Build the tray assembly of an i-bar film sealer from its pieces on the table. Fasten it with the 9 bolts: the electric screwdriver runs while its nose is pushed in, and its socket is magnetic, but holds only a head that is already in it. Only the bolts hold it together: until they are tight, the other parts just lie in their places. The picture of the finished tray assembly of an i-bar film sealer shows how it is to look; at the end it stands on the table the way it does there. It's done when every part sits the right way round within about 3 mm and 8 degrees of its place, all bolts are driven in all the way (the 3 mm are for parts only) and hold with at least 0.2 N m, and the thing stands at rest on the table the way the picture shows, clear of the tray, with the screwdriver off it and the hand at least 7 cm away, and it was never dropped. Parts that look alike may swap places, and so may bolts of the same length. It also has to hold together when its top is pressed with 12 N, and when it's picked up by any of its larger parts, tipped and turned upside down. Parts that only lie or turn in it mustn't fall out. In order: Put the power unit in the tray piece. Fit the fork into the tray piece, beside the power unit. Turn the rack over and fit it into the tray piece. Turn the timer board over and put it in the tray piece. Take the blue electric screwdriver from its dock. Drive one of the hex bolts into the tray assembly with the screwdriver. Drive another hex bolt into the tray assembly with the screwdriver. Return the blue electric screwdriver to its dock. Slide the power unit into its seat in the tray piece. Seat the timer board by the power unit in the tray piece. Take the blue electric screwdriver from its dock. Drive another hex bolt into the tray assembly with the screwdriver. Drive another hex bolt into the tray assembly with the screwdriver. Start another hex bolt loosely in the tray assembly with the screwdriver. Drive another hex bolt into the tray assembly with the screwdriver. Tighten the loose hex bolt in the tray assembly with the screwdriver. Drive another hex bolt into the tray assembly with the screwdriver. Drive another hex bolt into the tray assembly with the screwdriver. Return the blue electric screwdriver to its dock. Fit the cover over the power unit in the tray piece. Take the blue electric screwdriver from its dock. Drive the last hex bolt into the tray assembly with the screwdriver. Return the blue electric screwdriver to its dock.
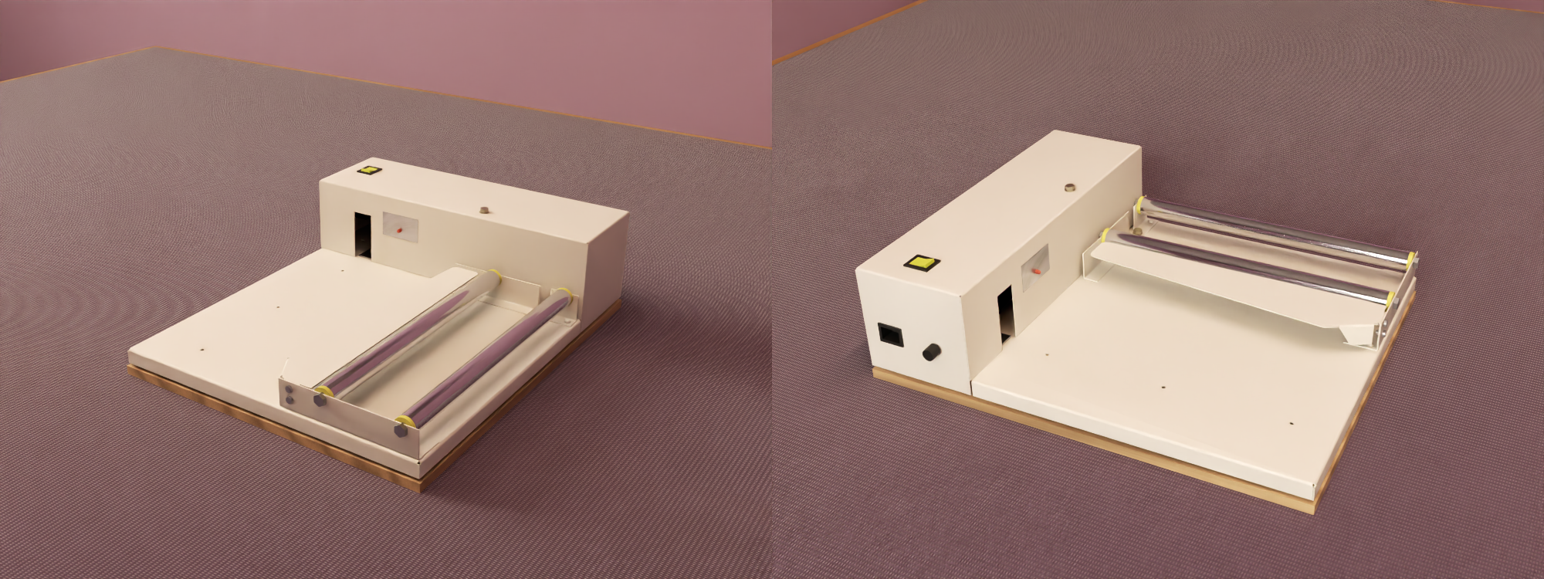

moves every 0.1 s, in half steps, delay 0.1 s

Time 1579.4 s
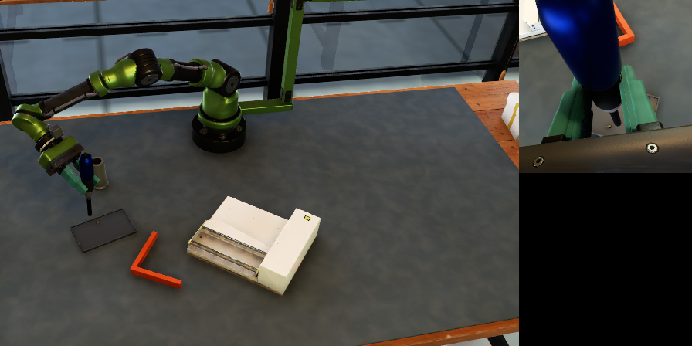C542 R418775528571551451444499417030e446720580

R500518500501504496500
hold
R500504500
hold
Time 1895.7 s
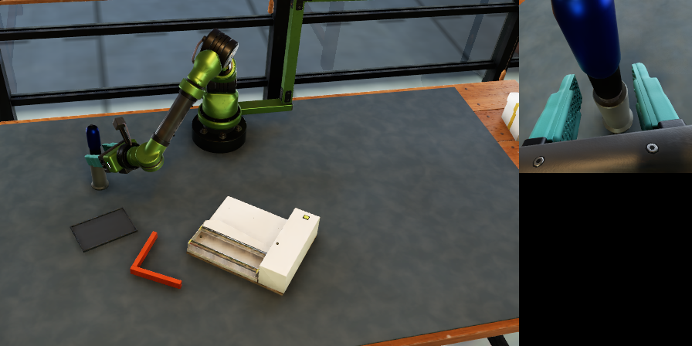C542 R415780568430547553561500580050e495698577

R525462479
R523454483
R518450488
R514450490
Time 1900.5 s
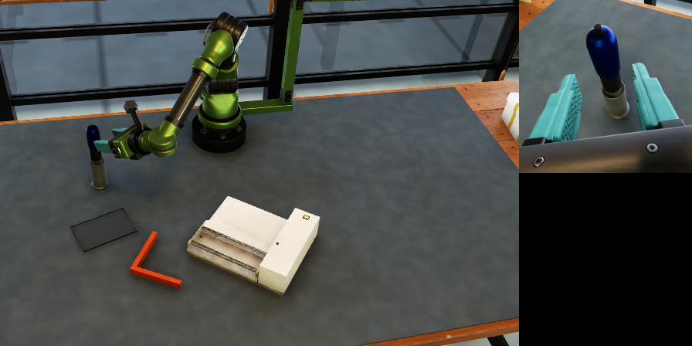C542 R423762562430547554561500580050e499692585

hold
hold
hold
hold
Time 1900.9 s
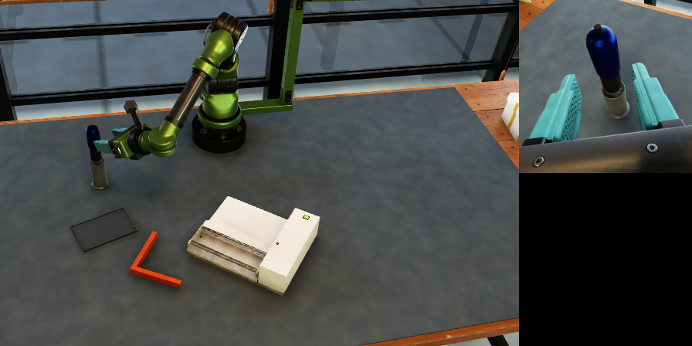C542 R423762562430547554561500580050e499692585

hold
hold
hold
hold
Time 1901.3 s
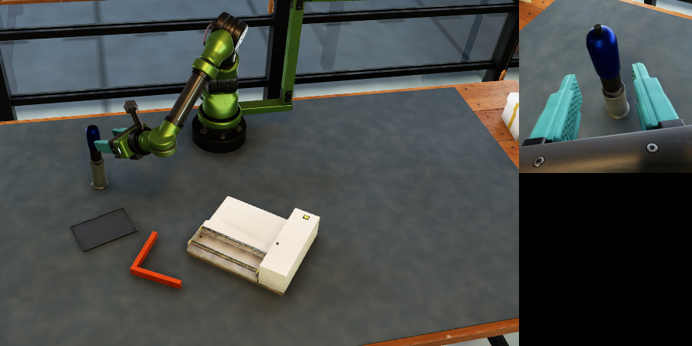C542 R423762562430547554561500580050e499692585

hold
hold
hold
hold
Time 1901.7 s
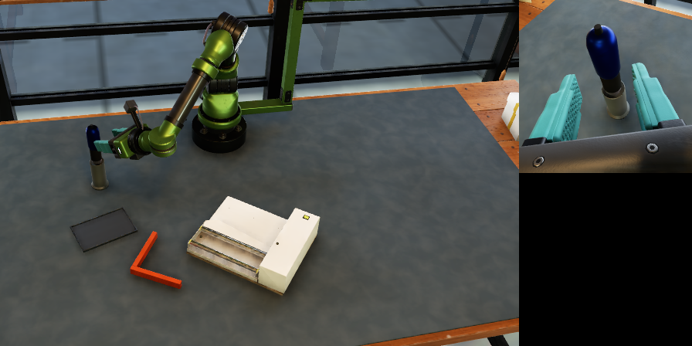C542 R423762562430547554561500580050e499692585

hold
hold
hold
hold
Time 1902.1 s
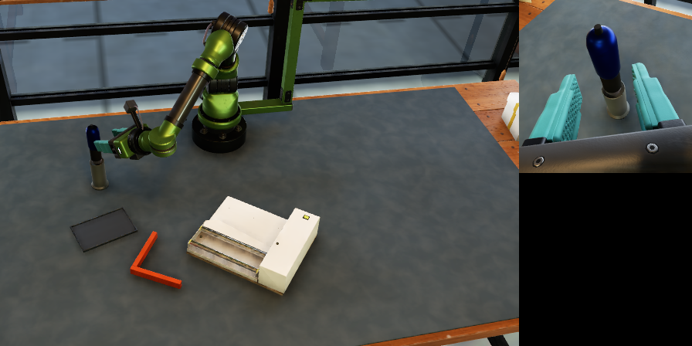C542 R423762562430547554561500580050e499692585

hold
hold
hold
hold
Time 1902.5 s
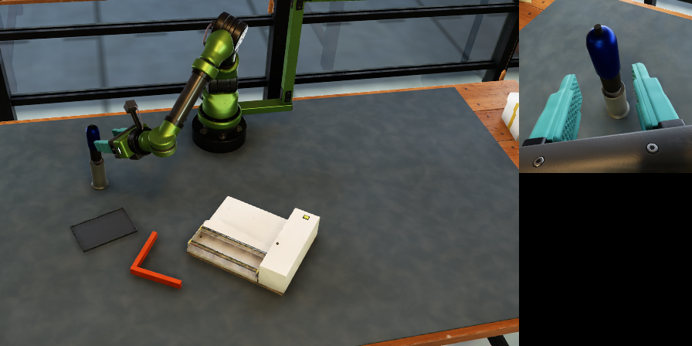C542 R423762562430547554561500580050e499692585

hold
hold
hold
hold
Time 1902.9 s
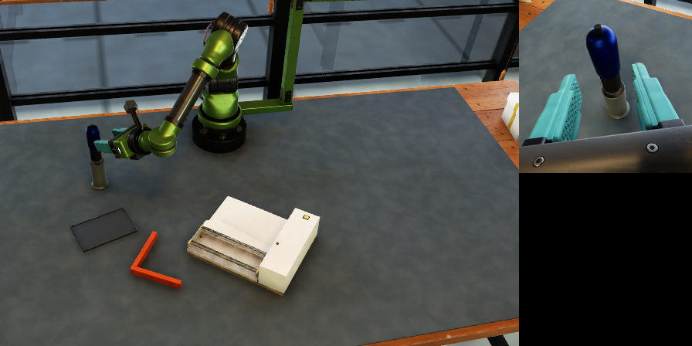C542 R423762562430547554561500580050e499692585

hold
hold
hold
hold
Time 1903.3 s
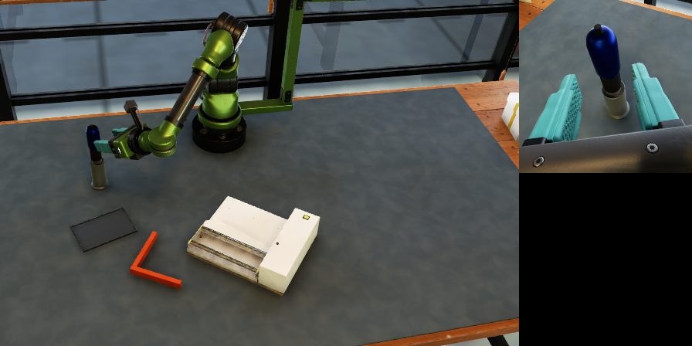C542 R423762562430547554561500580050e499692585

hold
hold
hold
hold
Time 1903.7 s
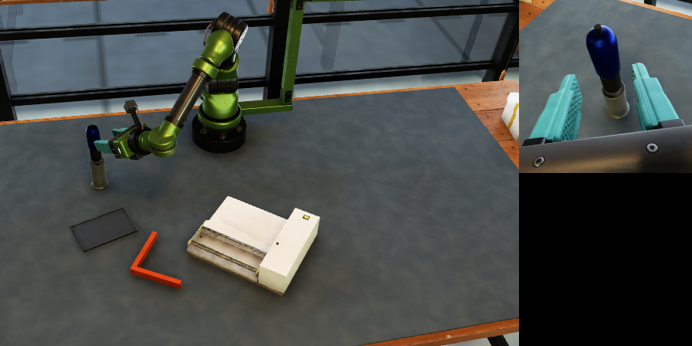C542 R423762562430547554561500580050e499692585

hold
hold
hold
hold
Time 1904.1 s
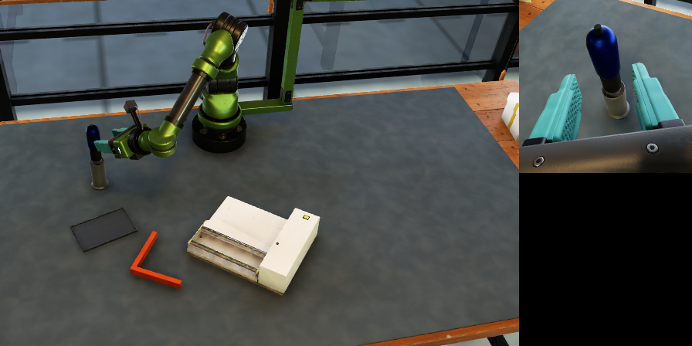C542 R423762562430547554561500580050e499692585

hold
hold
hold
hold
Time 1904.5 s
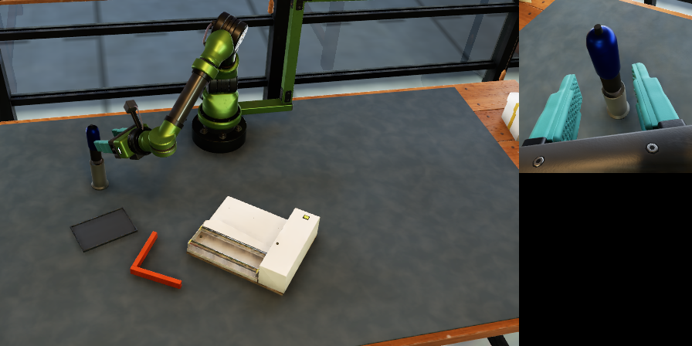C542 R423762562430547554561500580050e499692585

hold
hold
hold
hold
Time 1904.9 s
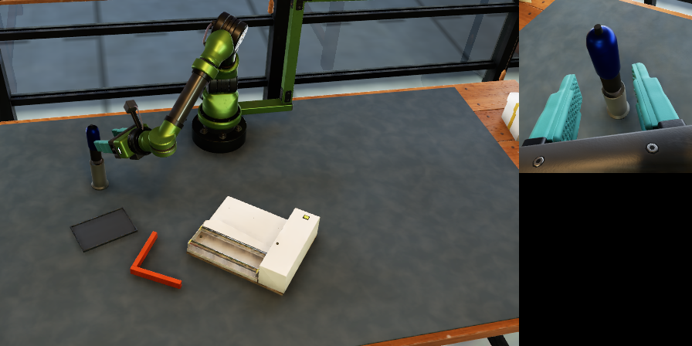C542 R423762562430547554561500580050e499692585

hold
hold
hold
hold
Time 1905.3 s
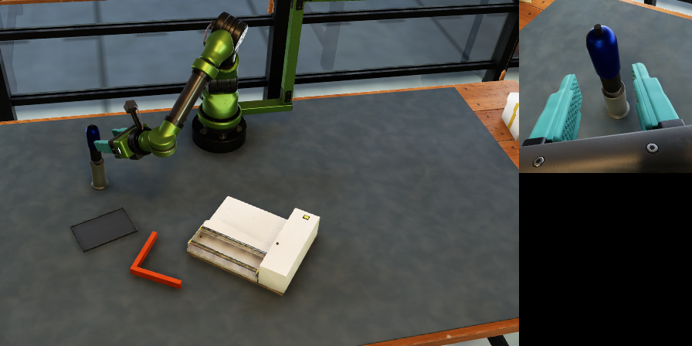C542 R423762562430547554561500580050e499692585

done
